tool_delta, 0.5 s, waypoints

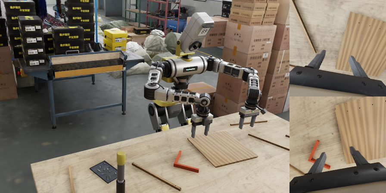R 339 773 1306, 0 100 0, 93 0 38, 73. L 643 774 1429, 0 100 0, -92 0 -38, 73. Base. Camera 897, 2 39 92, 100 -5 0

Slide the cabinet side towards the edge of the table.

R500502559500501500427 L500501559500500500427
